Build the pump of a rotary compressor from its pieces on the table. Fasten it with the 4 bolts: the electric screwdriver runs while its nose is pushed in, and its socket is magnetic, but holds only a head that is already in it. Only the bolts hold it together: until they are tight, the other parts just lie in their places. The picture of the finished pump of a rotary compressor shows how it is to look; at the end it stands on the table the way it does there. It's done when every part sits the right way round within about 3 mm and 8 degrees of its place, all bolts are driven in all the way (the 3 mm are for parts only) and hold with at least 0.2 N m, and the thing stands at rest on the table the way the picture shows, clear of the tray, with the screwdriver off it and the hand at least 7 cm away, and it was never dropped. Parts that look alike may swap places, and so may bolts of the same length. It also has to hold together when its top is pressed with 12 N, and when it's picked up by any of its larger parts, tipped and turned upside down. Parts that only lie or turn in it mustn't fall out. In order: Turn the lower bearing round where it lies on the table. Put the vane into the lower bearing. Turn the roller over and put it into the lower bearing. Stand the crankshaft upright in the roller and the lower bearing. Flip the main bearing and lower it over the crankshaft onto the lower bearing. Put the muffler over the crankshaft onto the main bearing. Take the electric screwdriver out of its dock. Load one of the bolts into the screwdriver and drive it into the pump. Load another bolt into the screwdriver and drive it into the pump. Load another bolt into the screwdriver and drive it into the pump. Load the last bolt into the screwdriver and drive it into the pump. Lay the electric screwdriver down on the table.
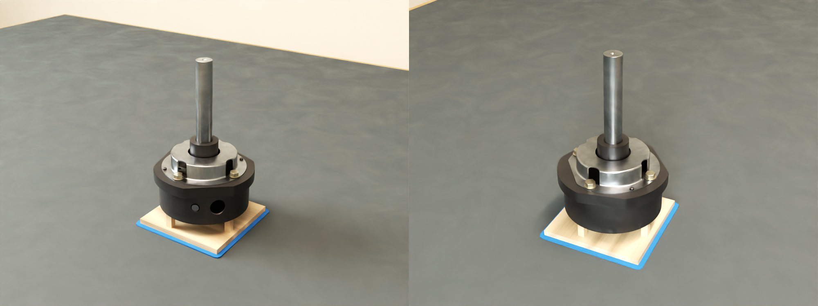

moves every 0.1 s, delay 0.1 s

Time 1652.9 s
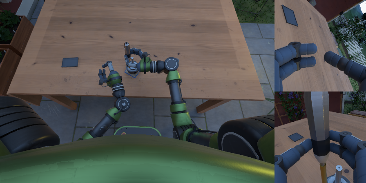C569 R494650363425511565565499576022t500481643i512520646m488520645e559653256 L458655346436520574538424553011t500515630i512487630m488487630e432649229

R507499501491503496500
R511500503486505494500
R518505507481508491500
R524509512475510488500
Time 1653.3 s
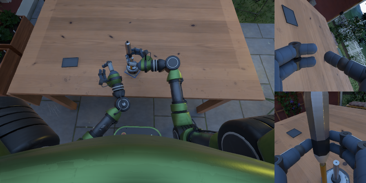C569 R496650364428522566568504573022t500481643i512520646m488520645e559653256 L458655346436520574538424553011t500515630i512487630m488487630e432649229

R530516517471512486500
R535521523469514485500
R538528527468516484500
R540531530468517483500
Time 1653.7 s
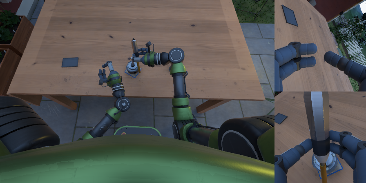C569 R508658371446558561581516557022t500481643i512520646m488520645e559651265 L458655346436520574538424553011t500515630i512487630m488487630e432649229

R540534531468517483500
R540535533468518483500
R539536533468518483500
R538536533469518482500m500479492
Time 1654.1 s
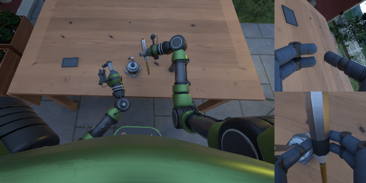C569 R521670381467583544592517536022t500481643i512520646m488520645e559648277 L458655346436520574538424553011t500515630i512487630m488487630e432649229

R537536531469518482500
R535535529470518482500
R531533523473516484500
R526532517477514486500
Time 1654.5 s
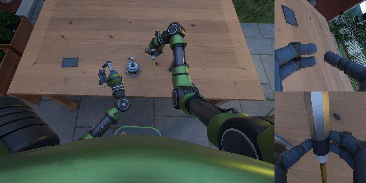C569 R535685392494599511599505509022t500481643i512520646m488520646e558635301 L458655346436520574538424553011t500515630i512487630m488487630e432649228

R520529510482511489500
R514526505487508491500
R508522501492505494500
R504518499
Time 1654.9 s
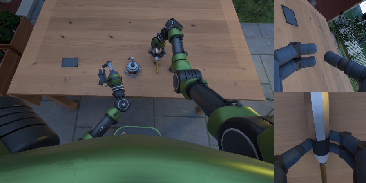C569 R540694394505600493600495499022t500481643i512520646m488520646e558627311 L458655346436520574538424553011t500515630i512487630m488487630e432648228

R502513499
R501508499
hold
R500500499
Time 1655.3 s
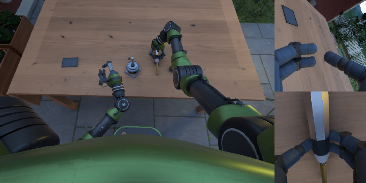C569 R541699394507599491600493498022t500481643i512520646m488520646e558624314 L458655346436520574538424553011t500515630i512487630m488487630e432648228

hold
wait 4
R500499499
R500501499
R500502499
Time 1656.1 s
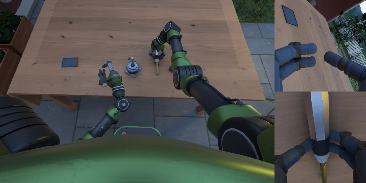C569 R541699394507599491600493498022t500481643i512520646m488520646e558624314 L458655346436520574538424553011t500515630i512487630m488487630e432648228

R500502499
R500502499
R501502499
R500498499
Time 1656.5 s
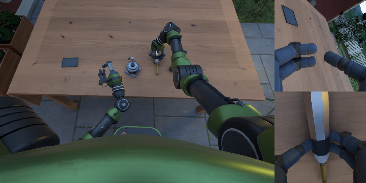C569 R541700394507599491600493498022t500481643i512520646m488520645e558624314 L458655346436520574538424553011t500515630i512487630m488487630e432648228

hold
hold
Ri500479491
hold
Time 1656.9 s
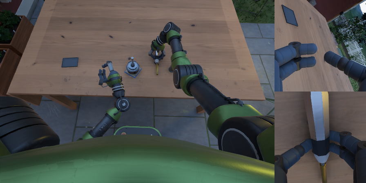C569 R541700394507599491600493498022t500481643i512520646m488520645e558624315 L458655346436520574538424553011t500515630i512487630m488487630e432649228

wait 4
Rt500520492i500482493m500482493
Rt500516494i500485494m500485494
R500499499t500508498i500492498m500492498
Rt500500499i500500501m500500501
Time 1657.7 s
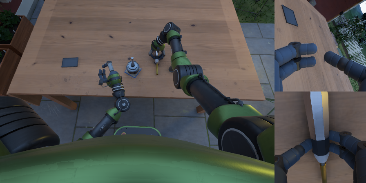C569 R541700394507599491600493498023t500480644i512520646m488520645e558623314 L458655346436520574538424553011t500515630i512487630m488487630e432648228

Rt500499499i500502500m500502500
Rt500498500i500503500m500503500
Rt500498500
Rm500502500
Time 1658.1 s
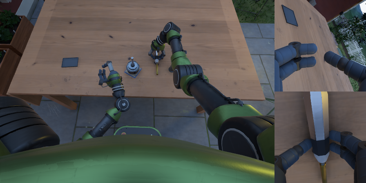C569 R541700394507599491600493498028t500478644i512522646m488523646e558623315 L458655346436520574538424553011t500515630i512487630m488487630e432649228

hold
Rt500499501i500502500
R501497498t500492501i500508500m500507500
R500495498t500495501i500504500m500503500
R500487499t500491501i500507500m500508500
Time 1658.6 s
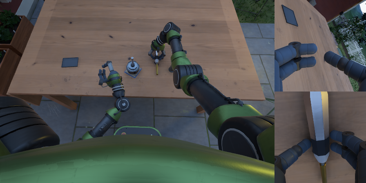C569 R541700394507599491600493498034t500475644i512525646m488525646e558624315 L458655346436520574538424553011t500515630i512487630m488487630e432648228

R500476499i500505500
R500466500
R501461499
R501464498
